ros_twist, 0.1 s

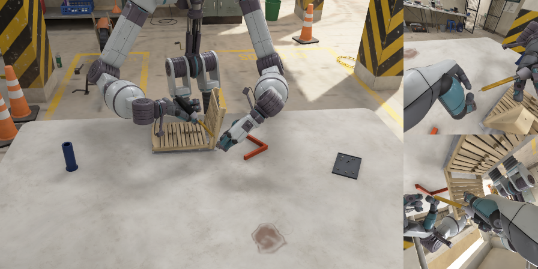R 493 -206 236, 35 89 29, -70 46 -55, 0, tips 85 117 98, 31 59 101, 7 49 87. L 586 -184 94, -55 -40 -73, -68 73 10, 2, tips 24 -42 133, 27 -75 136, 9 -54 93. Base. Camera 1711 -815 966, -75 37 -54, 44 90 0

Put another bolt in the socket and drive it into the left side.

right_twist: {linear: {x: 0.000, y: 0.000, z: 0.000}, angular: {x: 0.00, y: 0.00, z: 0.00}}
right_gripper: {position: 0.000}
right_thumb: {thumb_x: 0.000, thumb_y: 0.000, thumb_z: 0.000}
right_index: {index_x: 0.000, index_y: 0.000, index_z: 0.000}
right_middle: {middle_x: 0.000, middle_y: 0.000, middle_z: 0.000}
left_twist: {linear: {x: 0.000, y: 0.000, z: 0.000}, angular: {x: 0.00, y: 0.00, z: 0.00}}
left_gripper: {position: 0.002}
left_thumb: {thumb_x: 0.000, thumb_y: 0.000, thumb_z: 0.000}
left_index: {index_x: 0.000, index_y: 0.000, index_z: 0.000}
left_middle: {middle_x: 0.000, middle_y: 0.000, middle_z: 0.000}
cmd_vel: {linear: {x: 0.000, y: 0.000}, angular: {z: 0.00}}
